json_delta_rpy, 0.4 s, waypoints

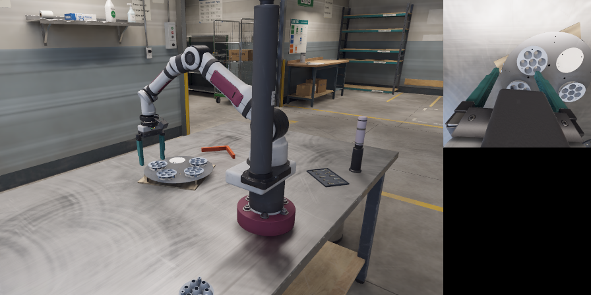R 497 22 77, 0 1 -100, -11 -99 -1, 80. Camera -425 704 510, 61 -72 -33, -77 -64 -1

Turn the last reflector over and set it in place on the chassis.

{"arm": {"position": {"x": -87.5, "y": 130.3, "z": 9.6}, "rotation": {"roll": 5.8, "pitch": 2.1, "yaw": 1.5}, "grip": 0.95}}
